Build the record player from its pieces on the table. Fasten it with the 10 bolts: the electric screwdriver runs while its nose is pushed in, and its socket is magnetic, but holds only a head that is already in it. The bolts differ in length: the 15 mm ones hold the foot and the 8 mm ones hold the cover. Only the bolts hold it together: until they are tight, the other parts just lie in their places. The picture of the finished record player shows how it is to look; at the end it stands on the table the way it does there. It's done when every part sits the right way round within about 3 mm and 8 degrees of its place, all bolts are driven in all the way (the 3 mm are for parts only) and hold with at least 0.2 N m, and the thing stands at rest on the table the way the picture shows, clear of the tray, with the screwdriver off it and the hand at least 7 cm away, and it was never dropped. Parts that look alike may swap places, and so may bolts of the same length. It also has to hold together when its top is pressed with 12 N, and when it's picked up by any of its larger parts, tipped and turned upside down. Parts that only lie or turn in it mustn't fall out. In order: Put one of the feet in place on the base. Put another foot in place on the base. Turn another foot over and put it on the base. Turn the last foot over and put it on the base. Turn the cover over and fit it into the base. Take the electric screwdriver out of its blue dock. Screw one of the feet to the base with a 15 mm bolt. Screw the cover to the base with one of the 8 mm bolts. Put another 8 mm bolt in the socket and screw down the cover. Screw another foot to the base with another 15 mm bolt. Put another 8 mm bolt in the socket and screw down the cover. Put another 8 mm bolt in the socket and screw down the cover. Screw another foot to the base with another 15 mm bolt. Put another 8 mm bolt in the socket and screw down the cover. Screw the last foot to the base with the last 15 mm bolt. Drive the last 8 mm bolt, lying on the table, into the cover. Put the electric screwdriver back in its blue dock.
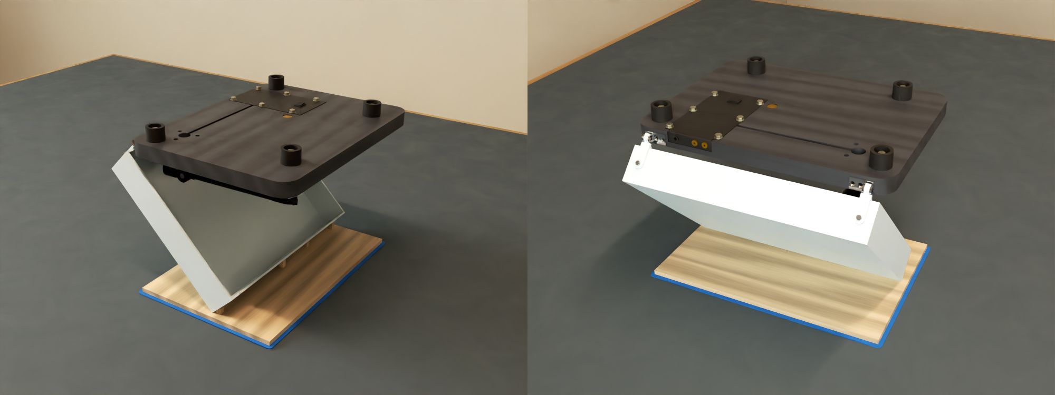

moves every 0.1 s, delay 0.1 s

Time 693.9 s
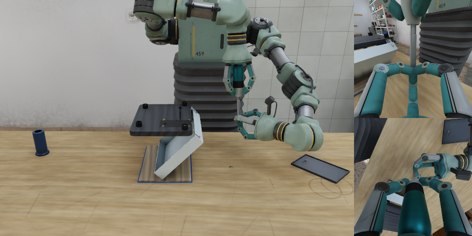C522 R549572490507599492507491401023t500483646i519511646m484509646e477504509 L551598488431506573562453563000t500508631i507496631m494496631e608574511

Rt501526484
Rt501526484
R499498502500502499500t501526484
R498498502500507498500t501526484
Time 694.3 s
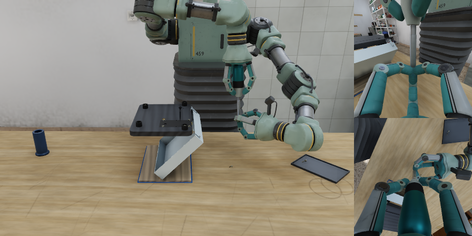C522 R549572490507599492506491401023t500483646i519511646m484509646e477504509 L551598488431506573562453563000t500508631i507496631m494496631e608574511

R498498502500510498500t501526484
R498498502500512497500t501526484
R498498502500514497500t501526484
R498497502501516497500t501526484
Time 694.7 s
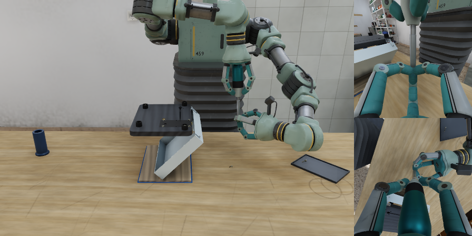C522 R549572490509599491493492401023t500483646i519511646m484509646e476505509 L551598488431506573562453563000t500508631i507496631m494496631e608574511

R499497502501517498500t501526484
R499497502502517498500t501526484
R499498502502517498500t501526484
R499498502502517497500t501526484
